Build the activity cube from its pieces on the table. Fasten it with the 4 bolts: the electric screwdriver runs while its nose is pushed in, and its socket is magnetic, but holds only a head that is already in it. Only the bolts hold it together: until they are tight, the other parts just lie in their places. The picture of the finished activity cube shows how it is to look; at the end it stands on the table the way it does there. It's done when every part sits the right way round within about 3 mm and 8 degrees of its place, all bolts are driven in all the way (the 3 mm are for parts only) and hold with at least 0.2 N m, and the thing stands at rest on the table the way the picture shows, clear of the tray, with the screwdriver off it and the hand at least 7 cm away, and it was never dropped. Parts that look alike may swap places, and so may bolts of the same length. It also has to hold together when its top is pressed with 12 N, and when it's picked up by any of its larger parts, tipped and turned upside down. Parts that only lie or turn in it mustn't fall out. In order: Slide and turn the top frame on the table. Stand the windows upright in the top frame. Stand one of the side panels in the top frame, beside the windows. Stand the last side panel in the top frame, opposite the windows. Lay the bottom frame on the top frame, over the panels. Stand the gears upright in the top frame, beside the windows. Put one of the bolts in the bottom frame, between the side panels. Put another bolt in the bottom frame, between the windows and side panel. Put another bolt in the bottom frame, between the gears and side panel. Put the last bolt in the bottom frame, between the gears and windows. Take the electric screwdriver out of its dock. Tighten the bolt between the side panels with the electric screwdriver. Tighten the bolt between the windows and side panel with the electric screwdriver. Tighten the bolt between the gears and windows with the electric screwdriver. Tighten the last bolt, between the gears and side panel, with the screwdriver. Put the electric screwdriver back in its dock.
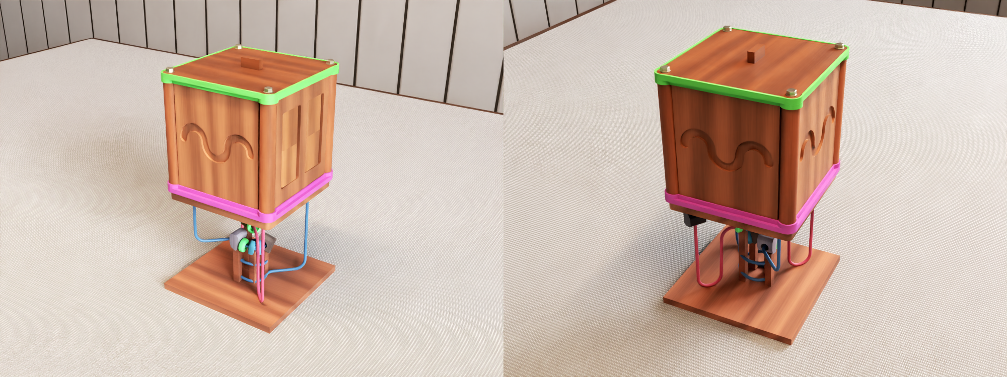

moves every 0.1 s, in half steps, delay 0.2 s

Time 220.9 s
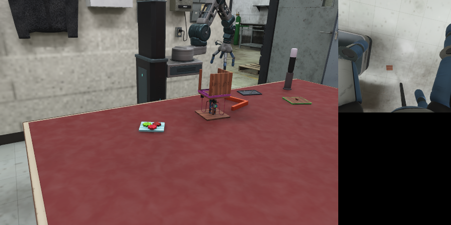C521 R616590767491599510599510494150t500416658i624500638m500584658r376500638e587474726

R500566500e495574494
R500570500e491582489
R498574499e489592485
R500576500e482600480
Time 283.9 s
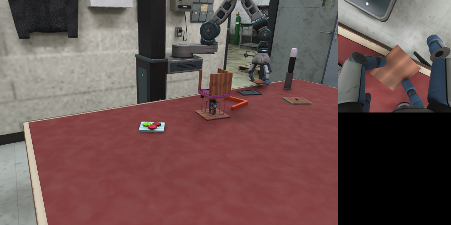C521 R647592642500600500598500520055t500463657i597500656m500537657r403500656e607468656

R501508481
R500512490
R501514496
R501514498
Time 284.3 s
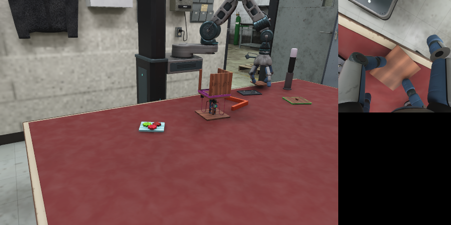C521 R647593636500600500598500520055t500463657i597500656m500537657r403500656e608470652

R500512500
R500510500
R500508500
R500506500
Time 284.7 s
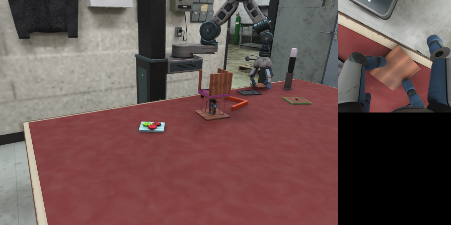C521 R647596636500600500598500520055t500463657i597500656m500537657r403500656e610471651

hold
hold
hold
hold
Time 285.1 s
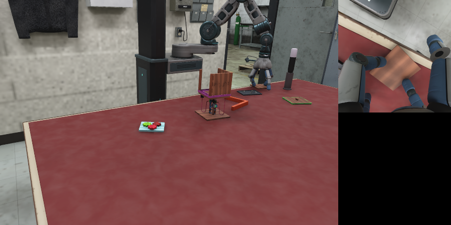C521 R647598636500600500598500520055t500463657i597500656m500537657r403500656e611472651

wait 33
R500500503
R501500506500496500500
R502500514500492500500
R504500522500486500500
R505500528498484499500
R506500529498482499500
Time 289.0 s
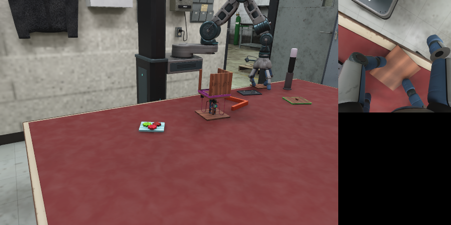C521 R647598637500600500597500522055t500463657i597500656m500537657r403500656e611472651

R506500529500482500500
R506500529500480500500
R506500529500482500500
R505498531500482500500
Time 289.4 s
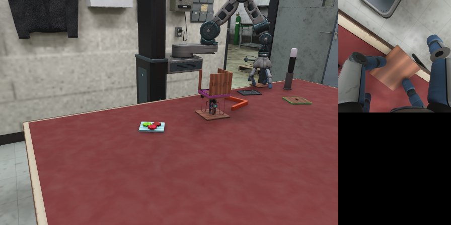C521 R649598643500600500593500536055t500463657i597500656m500537657r403500656e612472655

R504500525500486500500
R503500517500490500500
R501500508500494500500
hold
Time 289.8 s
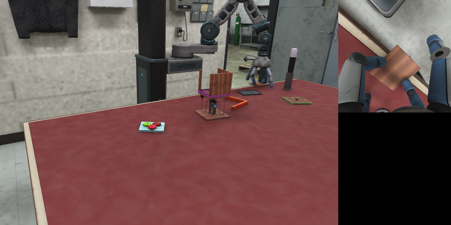C521 R650597649500600500588500547055t500463657i597500656m500537657r403500656e612472659

hold
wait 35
Rt500509497i506500497m500484494r494500497
Rt500500499i514500492m500496498r483500490
Rt500492501i520500488m500506500r479500487
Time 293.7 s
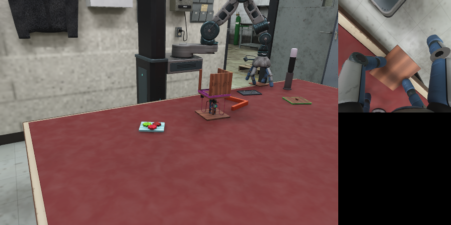C521 R651598650501600500587500550055t500463657i597500656m500537657r403500656e612472660

Rt500491501i516500489m500509501r481500487
Ri512500492r487500490
Rt500497500i508500493
Ri506500495
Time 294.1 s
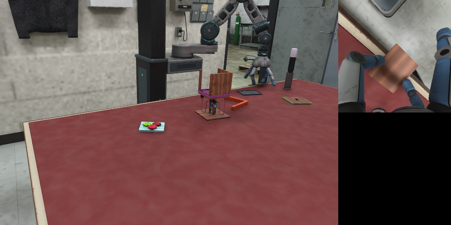C521 R651598650501600500587500550065t500457657i615500645m500541657r383500644e612472660

hold
R499494502
R499490502500504500500
R498486503497518498500
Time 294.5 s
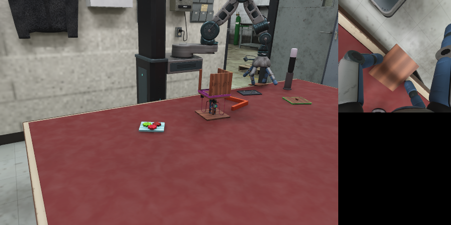C521 R651598650501600500587500550073t500454657i623500639m500546658r376500638e612472660

R497482505495534497500
R497484508493552495500
R496490509493564493500
R496494509492570490500
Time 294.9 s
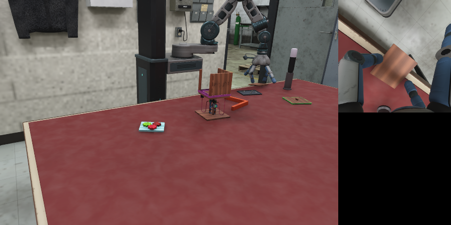C521 R650595651502600498593499538073t500454657i624500638m500546658r376500638e610470662

R494492508492572490500
R495492507494572488500
R496492509493572485500
R496492509494570484500
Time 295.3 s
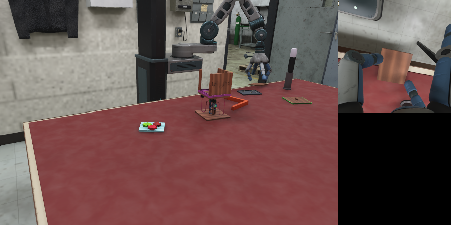C521 R649593652506599490599493488073t500454657i624500638m500546658r376500638e607468668

R495494511494568481500t500504500m500495500
R493500510492564480500
R495504511487558476500t500504500m500495500
R492512514481544472500m500496499
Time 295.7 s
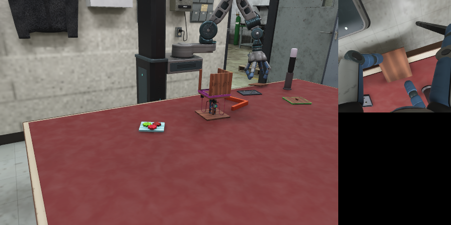C521 R648591654511598482578481441071t500455657i624500638m500545658r376500638e605467676

R490520518474530472500t500509498i498500502m500485496r504500503
R489530519466516471500t500516495i495500505m500475491r507500506
R490538518464506475500t500500501i501500499m500503501r499500499
R498538506469500481500
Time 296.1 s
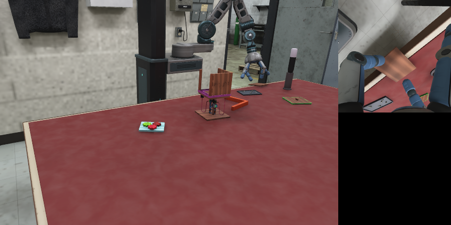C521 R647593656519593467551462422061t500459657i624500638m500539657r376500638e606469688

R506534492478498487500i503500497
R513520478487498494500
R517504473
R516486474
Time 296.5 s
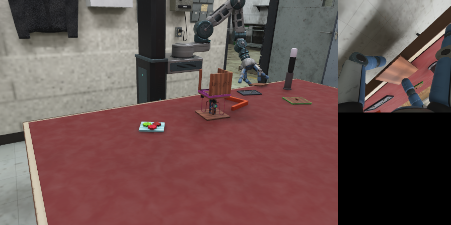C521 R647601657532578446538437432057t500461658i624500638m500537657r377500639e616482702

R511476481
R504466491
R501462496
R500462500
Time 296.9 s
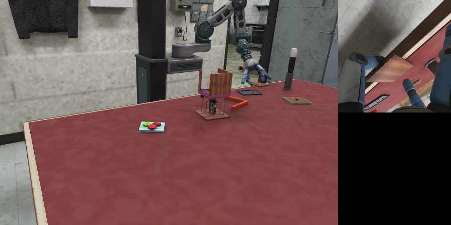C521 R650599652532577444538436434059t500461658i624500638m500539657r376500638e616481699

R500466500
R502476501
R500486500
R500494500
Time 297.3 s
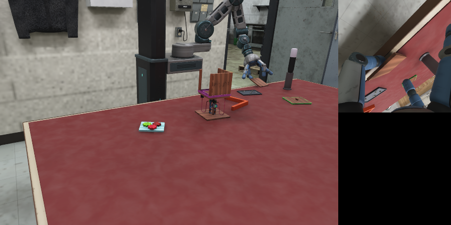C521 R650591652532577444539436434060t500461658i624500638m500539657r376500638e610475697

R500496500
hold
hold
Rt500503500m500498500
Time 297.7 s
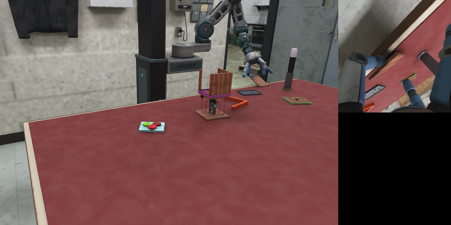C521 R650589652532577444538436434060t500461658i624500638m500539657r376500638e609473697

Rt500506500m500495500
hold
Rt500506500m500495500
Rt500506500m500495500
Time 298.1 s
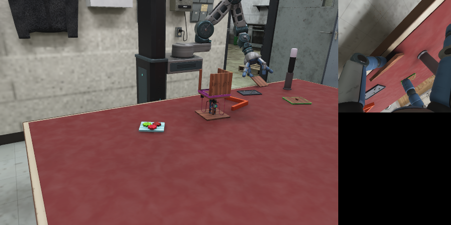C521 R650589652532577444538436434053t500465658i624500638m500537657r376500638e609473697

Rt500506500m500495500
Rt500506500m500495500
Rt500506500m500495500
Rt500506500m500495500
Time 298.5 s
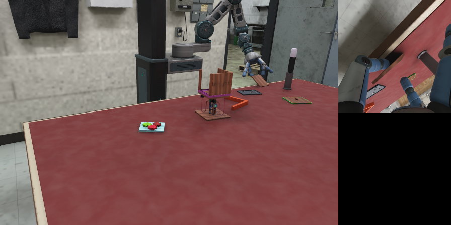C521 R650589652532577444538436434040t500472658i624500638m500531657r376500638e609473697

Rt500506500m500495500
Rt500506499m500495500
Rt500506499m500495500
Rt500506500m500495500
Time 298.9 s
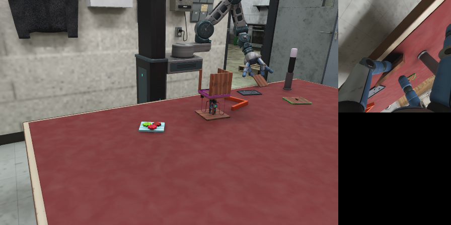C521 R650589652532577444538436434028t500478658i624500638m500526657r376500638e609473697

Rm500495500
Rt500505500m500495500
Rt500506500m500495500
Rt500506500m500495500
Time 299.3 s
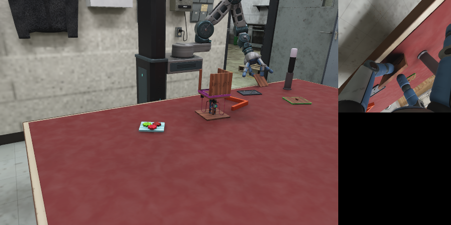C521 R650589652532577444538436434014t500486658i624500638m500519657r376500638e609473697

Rt500506500m500495500
Rm500495500
Rt500502499m500497499
Rt500503497i496500504m500495497r504500504
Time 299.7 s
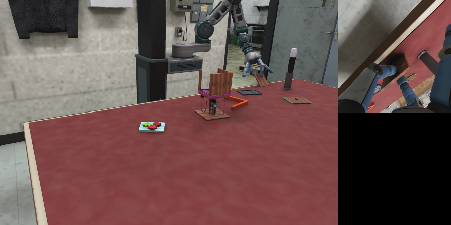C521 R650589652532577444538436434003t500492658i624500638m500514658r376500638e609473697

Ri494500505r506500505
Rt500506498i493500506m500493497r507500506
Ri494500504r506500504
Ri494500505r506500505
Ri495500504r505500504
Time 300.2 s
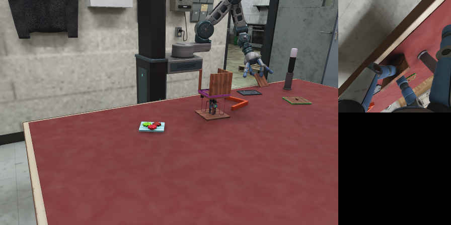C521 R650589652532576444538436434002t500493658i619500643m500514658r381500643e609473697

Rt500507496i497500502m500489495r503500502
Rt500512493m500482490r502500501
Rt500515490i496500503m500477486r504500503
Ri493500505r507500505
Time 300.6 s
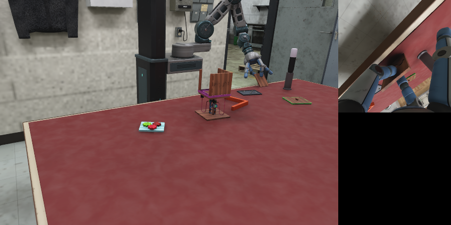C521 R650589652532576444538436434001t500494658i612500647m500514658r388500647e609473698

Rt500514491i493500505r507500505
Ri496500502r504500502
hold
Ri499500501r501500500
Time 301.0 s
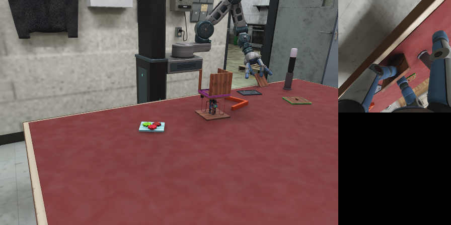C521 R650589652532576444538436434000t500494657i606500652m500513658r394500652e609473697

R500494500i496500502r504500502
R500486500i496500502r506500503
R500476500i500500499
R500474500i498500501r504500502
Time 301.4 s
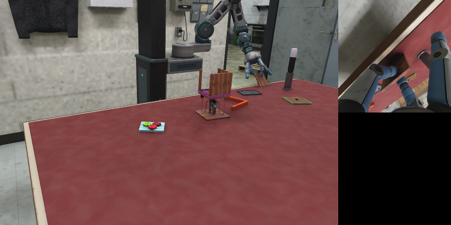C521 R650588652532577444538436434000t500494657i603500654m500513658r397500653e608473697

R500478500i496500502r503500501
R500486500
R500492500
Ri498500501
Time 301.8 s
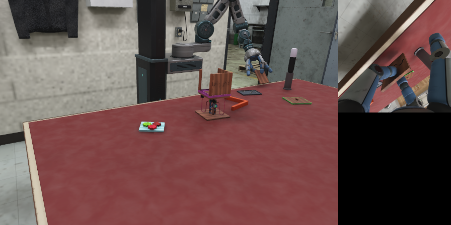C521 R650583652532577444538436434000t500494657i600500655m500513658r402500656e604469697

hold
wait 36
R500494500
R500486500
R500478500
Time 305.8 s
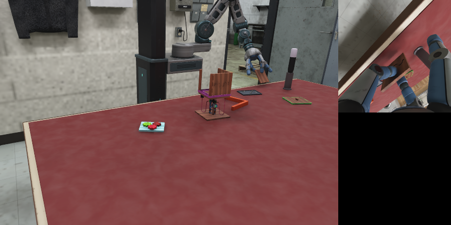C521 R650582652532577444538436434000t500494657i598500656m500513658r403500656e603469697

R501468496
R508458486
R514452476
R520450468
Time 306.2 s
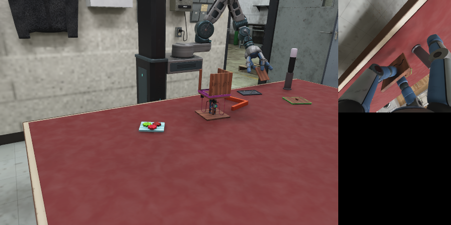C521 R650578652533576444538436434000t500494657i598500656m500513658r403500656e599466696

R520454465
R515466472
R510480482
hold
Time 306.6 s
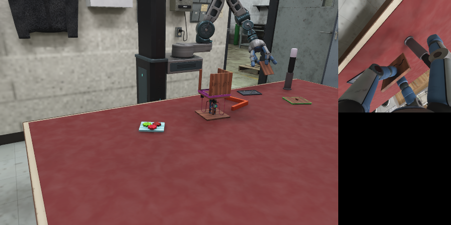C521 R654568645532577444538436434000t500495657i598500656m500513658r403500656e592462692

R501498498
hold
hold
hold
hold
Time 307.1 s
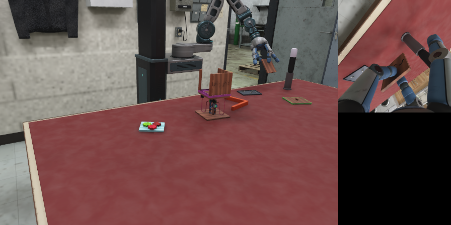C521 R655565643532577444538436434000t500495657i598500656m500513658r403500656e591461690

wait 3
R500498500
R500486500
R500470500
R500444500
R500422500
R500406500
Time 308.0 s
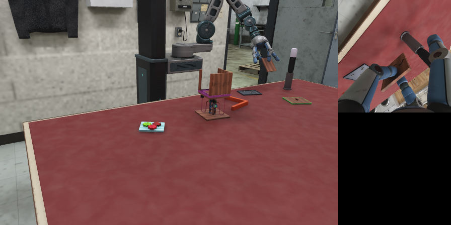C521 R655563643532577444538436434000t500495657i598500656m500513658r403500656e589460691

R500400500
R502402501
R501412498
R501436498
